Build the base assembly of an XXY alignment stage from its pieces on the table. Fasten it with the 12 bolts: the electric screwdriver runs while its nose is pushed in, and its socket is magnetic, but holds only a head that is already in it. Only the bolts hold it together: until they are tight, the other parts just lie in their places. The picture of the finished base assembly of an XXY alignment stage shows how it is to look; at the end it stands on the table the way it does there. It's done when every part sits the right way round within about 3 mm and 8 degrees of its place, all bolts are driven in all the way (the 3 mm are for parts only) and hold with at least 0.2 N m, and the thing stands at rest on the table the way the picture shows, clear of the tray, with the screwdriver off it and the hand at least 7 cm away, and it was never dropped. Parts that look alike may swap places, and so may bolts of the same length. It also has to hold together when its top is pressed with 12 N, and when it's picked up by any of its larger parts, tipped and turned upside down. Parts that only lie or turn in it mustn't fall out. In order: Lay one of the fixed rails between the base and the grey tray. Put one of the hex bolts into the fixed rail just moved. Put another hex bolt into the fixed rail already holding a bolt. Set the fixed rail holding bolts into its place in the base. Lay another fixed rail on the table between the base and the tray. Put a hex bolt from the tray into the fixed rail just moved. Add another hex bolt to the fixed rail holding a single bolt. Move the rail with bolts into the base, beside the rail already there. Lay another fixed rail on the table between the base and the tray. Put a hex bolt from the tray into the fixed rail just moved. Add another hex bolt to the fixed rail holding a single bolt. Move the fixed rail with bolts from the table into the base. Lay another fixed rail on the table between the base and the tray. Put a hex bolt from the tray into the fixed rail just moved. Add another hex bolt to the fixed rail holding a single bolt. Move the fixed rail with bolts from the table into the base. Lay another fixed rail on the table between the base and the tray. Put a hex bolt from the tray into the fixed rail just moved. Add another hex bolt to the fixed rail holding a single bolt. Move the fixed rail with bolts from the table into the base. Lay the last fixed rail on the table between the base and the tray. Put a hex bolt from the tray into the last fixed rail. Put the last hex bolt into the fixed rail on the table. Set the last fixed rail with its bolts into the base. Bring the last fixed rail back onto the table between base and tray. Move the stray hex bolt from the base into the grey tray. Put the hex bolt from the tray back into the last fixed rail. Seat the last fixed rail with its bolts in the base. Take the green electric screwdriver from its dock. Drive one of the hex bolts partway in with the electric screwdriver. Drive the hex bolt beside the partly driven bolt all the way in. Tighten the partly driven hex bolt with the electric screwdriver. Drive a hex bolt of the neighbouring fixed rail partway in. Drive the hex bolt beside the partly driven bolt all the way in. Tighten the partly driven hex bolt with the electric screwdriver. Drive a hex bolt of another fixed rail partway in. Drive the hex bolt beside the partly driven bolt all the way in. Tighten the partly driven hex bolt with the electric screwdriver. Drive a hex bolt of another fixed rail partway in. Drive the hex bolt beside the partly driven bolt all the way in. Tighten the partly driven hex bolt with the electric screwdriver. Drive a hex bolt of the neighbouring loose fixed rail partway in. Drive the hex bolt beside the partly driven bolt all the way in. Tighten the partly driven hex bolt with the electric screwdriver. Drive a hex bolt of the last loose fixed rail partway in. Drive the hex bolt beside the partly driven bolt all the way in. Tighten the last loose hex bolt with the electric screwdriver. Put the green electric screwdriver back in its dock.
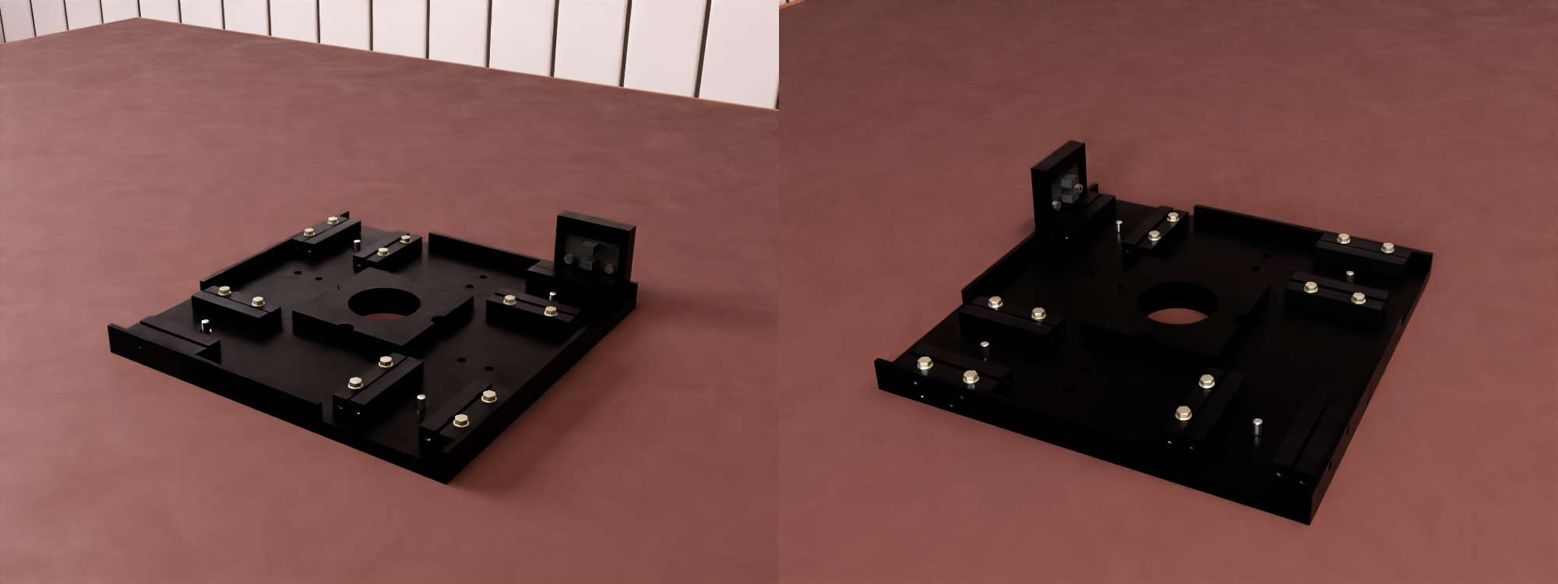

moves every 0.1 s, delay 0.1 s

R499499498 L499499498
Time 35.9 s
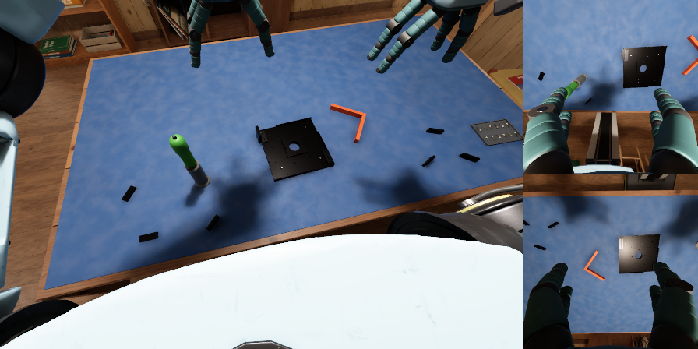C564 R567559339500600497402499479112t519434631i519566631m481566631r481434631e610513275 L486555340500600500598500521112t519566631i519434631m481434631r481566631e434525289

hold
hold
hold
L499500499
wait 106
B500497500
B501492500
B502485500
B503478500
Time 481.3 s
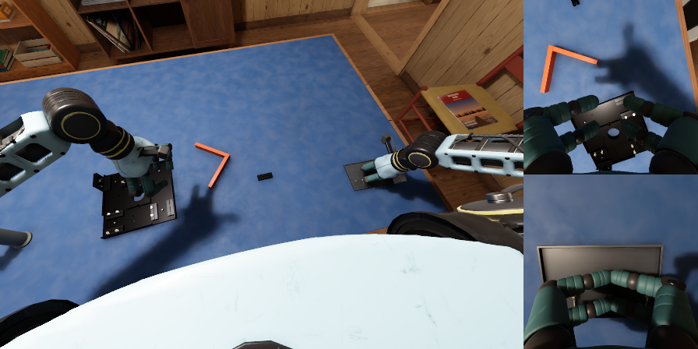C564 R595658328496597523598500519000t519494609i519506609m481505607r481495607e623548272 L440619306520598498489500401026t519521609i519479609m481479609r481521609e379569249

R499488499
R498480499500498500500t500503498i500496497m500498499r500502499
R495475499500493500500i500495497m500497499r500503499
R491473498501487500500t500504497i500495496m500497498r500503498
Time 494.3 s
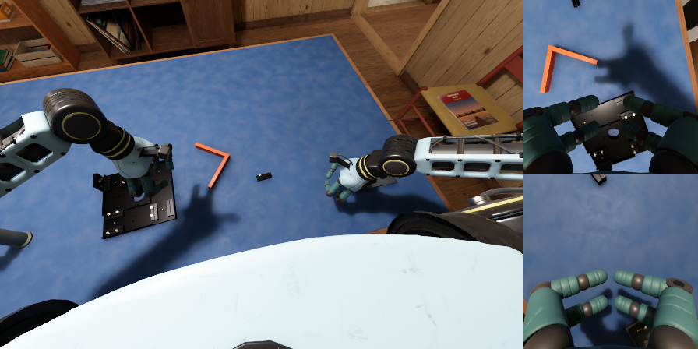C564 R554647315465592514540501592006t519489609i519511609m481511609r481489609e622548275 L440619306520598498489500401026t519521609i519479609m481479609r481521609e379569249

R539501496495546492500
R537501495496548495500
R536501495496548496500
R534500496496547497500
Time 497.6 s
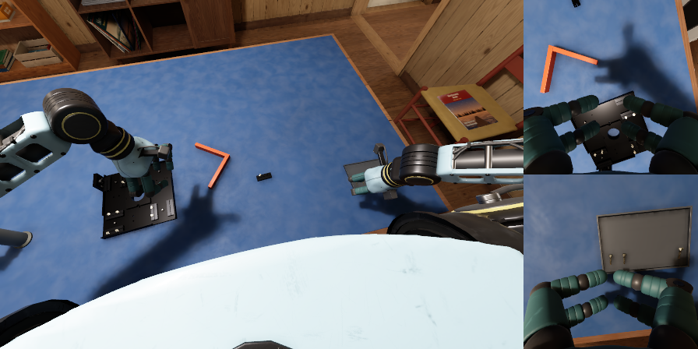C564 R579648314498597523599500511006t519489609i519511609m481511609r481489609e622539271 L440619306520598498489500401026t519521609i519479609m481479609r481521609e379569249

R498512529
R497515527
R498516519501501500500
R498516512
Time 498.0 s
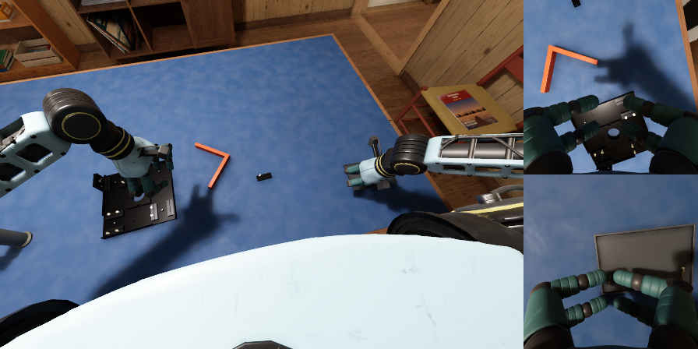C564 R579652322498597522600500509006t519489609i519511609m481511609r481489609e623549273 L440619306520598498489500401026t519521609i519479609m481479609r481521609e379569249

R499514505
R500512501
R500510500
R500508500
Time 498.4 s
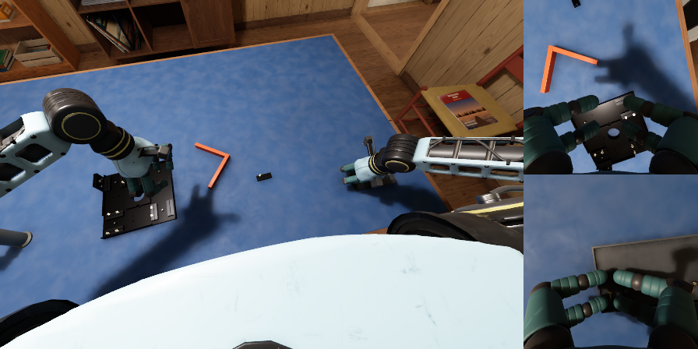C564 R579656324498597523600500509006t519489609i519511609m481511609r481489609e623553274 L440619306520598498489500401026t519521609i519479609m481479609r481521609e379569249

R499506499
R500505499
Rr500498503
Rt500505499i500495500m500496501r500503502
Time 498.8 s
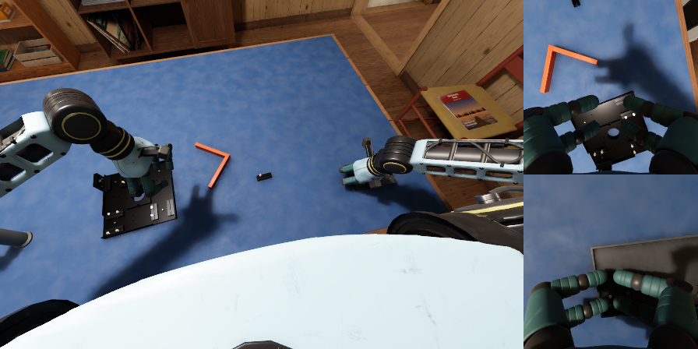C564 R579658325498597523600500509006t519489609i519511609m481510608r481491607e623555275 L440619306520598498489500401026t519521609i519479609m481479609r481521609e379569250

Rt500505500m500497502
Rt500505500m500497502r500503502
Rt500504500i500496500m500497502r500503502
Rt500501500i500499500m500502502r500498502
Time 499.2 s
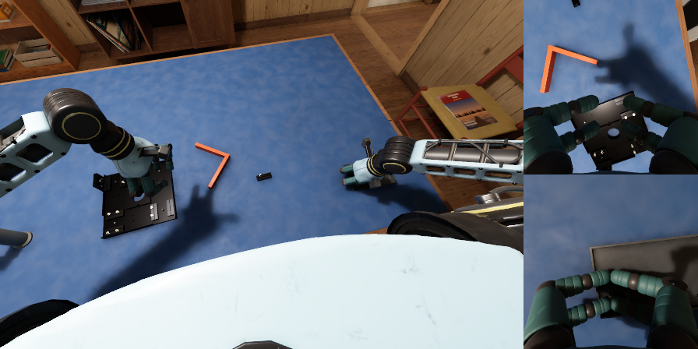C564 R579658325498597523600500509000t519493610i519507609m481506607r481494607e623555275 L440619306520598498489500401026t519521609i519479609m481479609r481521609e379569250

Rt500502498i500497497m500499500r500501500
Rt500502497i500496496
Rm500499500r500501500
hold
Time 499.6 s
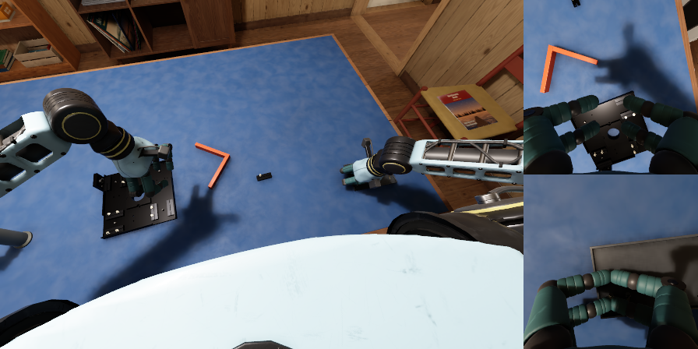C564 R579658325498597523600500509000t519494609i519506609m481506606r481495606e623555275 L440619306520598498489500401026t519521609i519479609m481479609r481521609e379569250

Ri500497498
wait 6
R500501499
R500500499
R500497499
R501494499
R500488500501499500500m500499500
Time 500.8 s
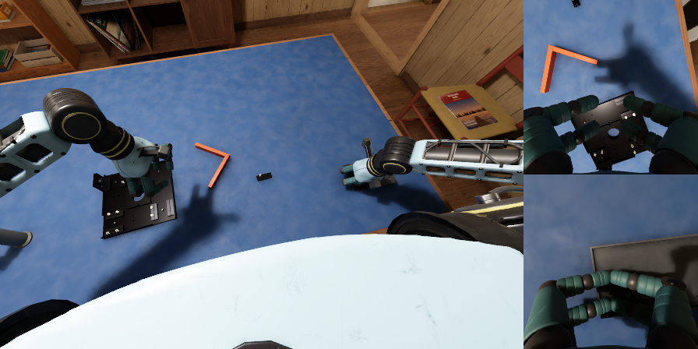C564 R579658324498597523600500509000t519494608i519506608m481506607r481495607e623554274 L440619306520598498489500401026t519521609i519479609m481479609r481521609e379569249

R498481500501498500500i500496498m500498500r500502500
R492476500502494500500t500503498i500495497m500498499r500502499
R485473499503488501500m500497498r500503498
R476475500506480501500t500504497i500494496m500496497
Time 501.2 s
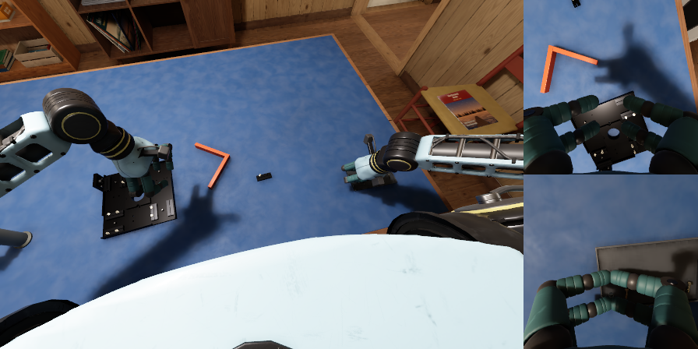C564 R577651325497597525599500514000t519494608i519506608m481506607r481495607e623549274 L440619306520598498489500401026t519521609i519479609m481479609r481521609e379569249

R467478501508473502500r500504497
R459484502510466504500t500505497i500493495m500495496r500505496
R453489502511461506500
R449494502511458507500t500505497i500492495m500494496r500506496
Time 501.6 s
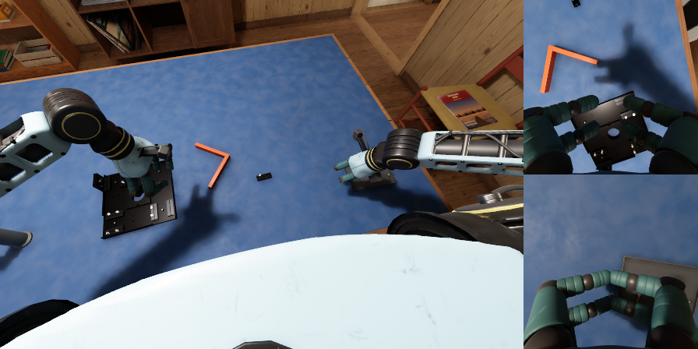C564 R565646326485594530589500545000t519495608i519506608m481506607r481495607e623549274 L440619306520598498489500401026t519521609i519479609m481479609r481521609e379569249

R448498502511456509500t500505496i500492494m500493495r500506495
R447500502510456510500
R447502502509455511500i500492494
R447502504508455512500
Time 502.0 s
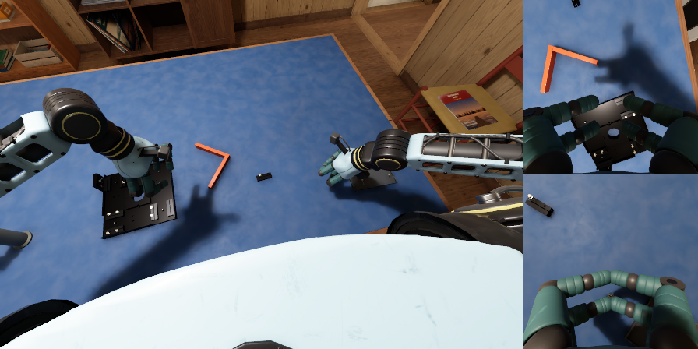C564 R548645328462589527559500580000t519495608i519505608m481505607r481495607e622557275 L440619306520598498489500401026t519521609i519479609m481479609r481521609e379569249

R447502505507455513500
R447502505505456514500
R448500504503457515500
R452499503502460514500
